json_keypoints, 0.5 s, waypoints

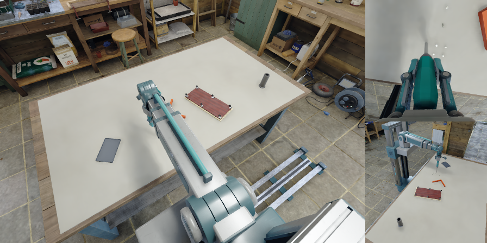R 589 -52 145, -1 -1 -100, 25 -97 0, 28. Base. Camera 18 130 902, 51 -33 -79, -54 -84 0
{"arm": {"points": [590.3, -51.8, 265.3, 582.7, -29.3, 145.2, 594.7, -75.6, 145.3]}, "base": [0.0, 0.0, 0.000]}

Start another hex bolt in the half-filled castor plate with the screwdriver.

{"arm": {"points": [589.7, -56.5, 265.4, 585.6, -45.5, 145.6, 590.7, -64.9, 145.3]}}
